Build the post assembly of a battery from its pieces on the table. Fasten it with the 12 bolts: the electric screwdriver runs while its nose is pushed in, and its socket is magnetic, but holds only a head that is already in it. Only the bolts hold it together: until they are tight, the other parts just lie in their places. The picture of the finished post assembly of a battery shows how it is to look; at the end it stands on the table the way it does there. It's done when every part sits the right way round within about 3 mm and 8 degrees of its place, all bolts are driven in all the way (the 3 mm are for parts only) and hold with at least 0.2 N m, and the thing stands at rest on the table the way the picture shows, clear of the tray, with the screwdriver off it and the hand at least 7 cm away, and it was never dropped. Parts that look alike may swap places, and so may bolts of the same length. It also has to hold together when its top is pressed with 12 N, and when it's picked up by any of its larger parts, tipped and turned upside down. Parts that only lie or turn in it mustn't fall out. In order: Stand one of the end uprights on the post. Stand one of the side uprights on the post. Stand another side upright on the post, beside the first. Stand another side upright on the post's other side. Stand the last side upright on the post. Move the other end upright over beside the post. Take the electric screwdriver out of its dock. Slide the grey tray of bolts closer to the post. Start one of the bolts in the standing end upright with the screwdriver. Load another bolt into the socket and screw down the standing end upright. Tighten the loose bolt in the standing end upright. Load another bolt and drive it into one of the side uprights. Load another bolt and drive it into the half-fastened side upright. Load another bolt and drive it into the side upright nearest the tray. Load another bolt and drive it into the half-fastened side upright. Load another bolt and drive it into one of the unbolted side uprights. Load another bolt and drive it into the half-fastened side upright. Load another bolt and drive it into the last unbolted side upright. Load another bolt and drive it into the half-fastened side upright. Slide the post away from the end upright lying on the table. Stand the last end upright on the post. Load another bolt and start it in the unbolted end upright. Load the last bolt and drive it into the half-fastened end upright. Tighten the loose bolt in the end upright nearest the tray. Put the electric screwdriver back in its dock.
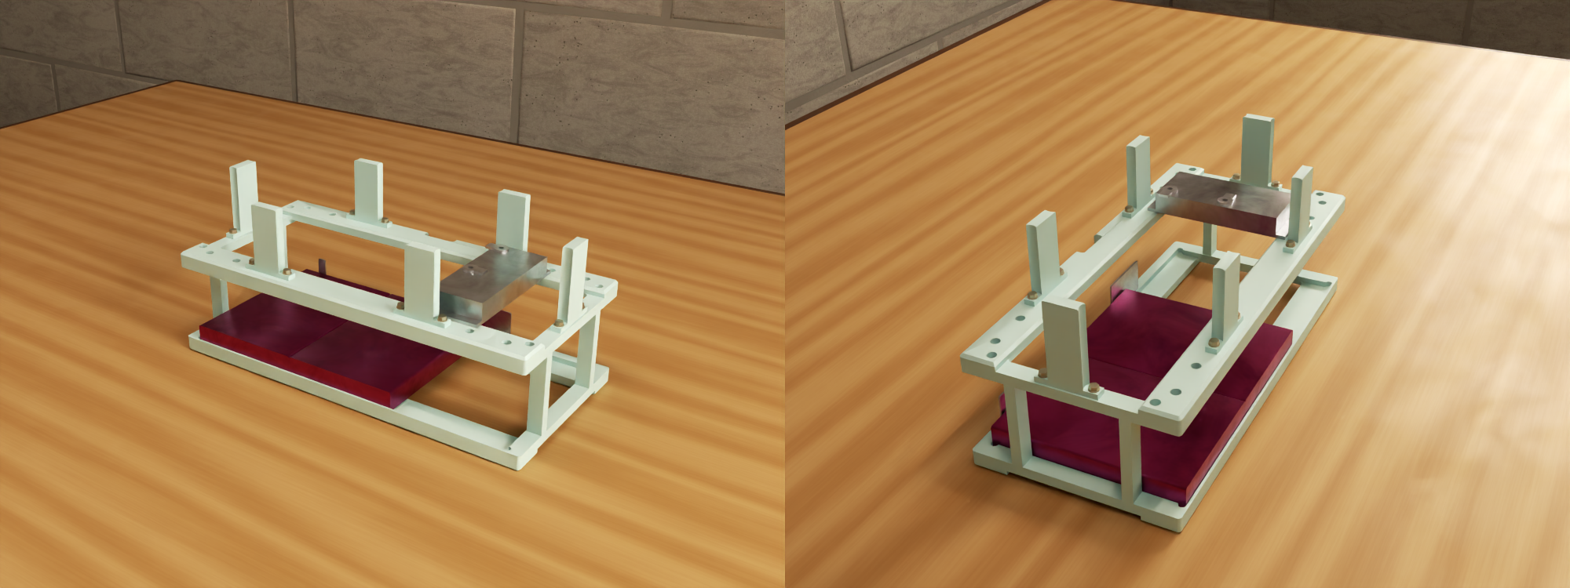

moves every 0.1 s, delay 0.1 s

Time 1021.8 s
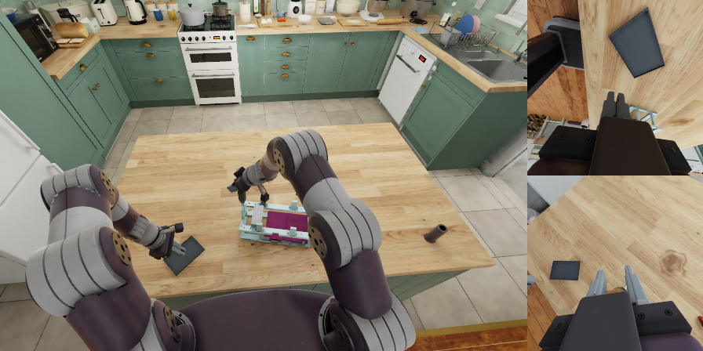C550 R471681386445577532551501586035e520581328 L427708327533594504490499600006e419587308

hold
hold
hold
hold
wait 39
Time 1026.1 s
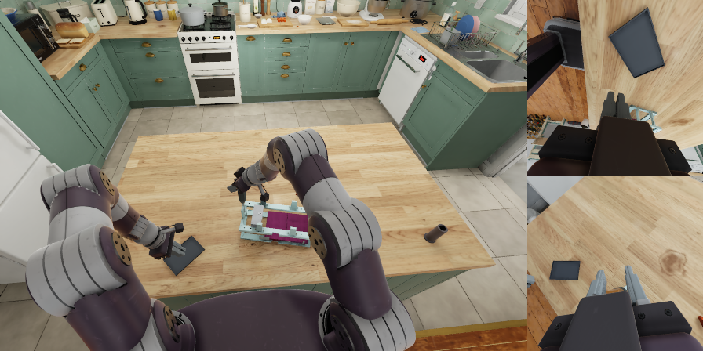C550 R471681385445577532551501586035e520581328 L427708327533594504490499600006e419587308

hold
hold
hold
hold
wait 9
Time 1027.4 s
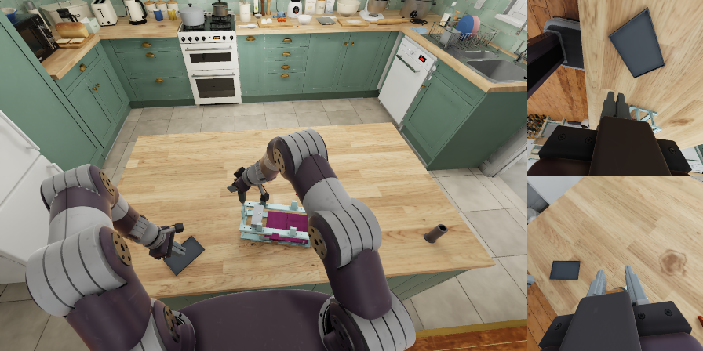C550 R471681385445577532551501586035e520581328 L427708327533594504490499600006e419587308

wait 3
R501503498
R501497499
R502489501
R503477507
